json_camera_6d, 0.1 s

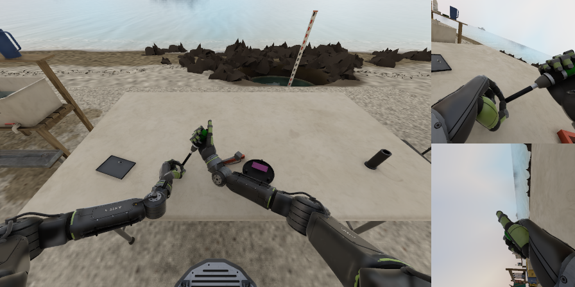R -91 -60 599, -67 -63 -38, 3 -54 84, 0, tips 68 94 80, 22 47 83, 6 36 71, -12 35 71, -28 43 74. L -146 101 677, 56 -9 82, 68 61 -40, 0, tips 18 -41 105, 19 -53 107, 7 -45 63, -10 -43 56, -22 -42 51. Base. Head 0 45. Camera 591, 0 -71 -71
{"right": {"position": [-0.091, -0.060, 0.599], "rotation": [0.739, -0.553, -0.385, 0.031, -0.543, 0.839], "gripper": 0.000, "thumb": [0.068, 0.094, 0.080], "index": [0.022, 0.047, 0.083], "middle": [0.006, 0.036, 0.071], "ring": [-0.012, 0.035, 0.071], "little": [-0.028, 0.043, 0.074]}, "left": {"position": [-0.146, 0.101, 0.677], "rotation": [0.463, -0.788, -0.405, 0.684, 0.609, -0.403], "gripper": 0.000, "thumb": [0.018, -0.041, 0.105], "index": [0.019, -0.053, 0.107], "middle": [0.007, -0.045, 0.063], "ring": [-0.010, -0.043, 0.056], "little": [-0.022, -0.042, 0.051]}, "base": [0.000, 0.000, 0.000], "head": [0.001, 0.786]}

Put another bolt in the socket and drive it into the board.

{"right": {"position": [-0.089, -0.062, 0.599], "rotation": [0.742, -0.548, -0.387, 0.034, -0.545, 0.838], "gripper": 0.000, "thumb": [0.064, 0.096, 0.080], "index": [0.022, 0.047, 0.081], "middle": [0.005, 0.038, 0.070], "ring": [-0.012, 0.036, 0.068], "little": [-0.028, 0.043, 0.072]}, "left": {"position": [-0.145, 0.100, 0.676], "rotation": [0.463, -0.788, -0.406, 0.684, 0.609, -0.402], "gripper": 0.000, "thumb": [0.020, -0.046, 0.103], "index": [0.020, -0.047, 0.103], "middle": [0.007, -0.044, 0.063], "ring": [-0.010, -0.043, 0.056], "little": [-0.022, -0.042, 0.051]}, "base": [0.000, 0.000, 0.000], "head": [0.001, 0.786]}
